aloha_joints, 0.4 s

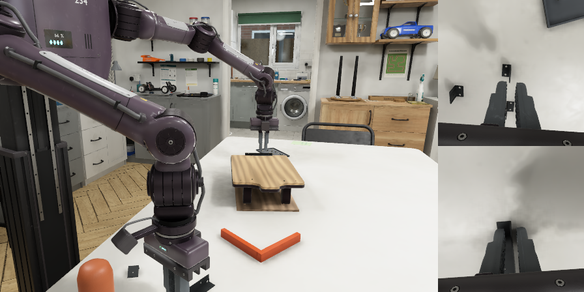R joints 72 15 -106 51 -62 -1 48, 563 -142 13, 0 0 -100, -98 18 0, 13. L joints 76 76 -115 53 -55 19 14, 358 676 71, 0 0 -100, 86 51 0, 10. Torso joints 787. Base. Camera 859 -492 395, -51 83 -25, 85 52 1
[1.333, 1.331, -2.013, 0.920, -0.967, 0.338, 0.247, 0.09, 1.255, 0.269, -1.858, 0.887, -1.088, -0.011, 0.837, 0.12, 0.787, 0.000, 0.000, 0.000]

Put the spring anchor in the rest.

[1.333, 1.331, -2.013, 0.919, -0.967, 0.339, 0.247, 0.09, 1.255, 0.269, -1.858, 0.887, -1.089, -0.011, 0.837, 0.00, 0.787, 0.000, 0.000, 0.000]
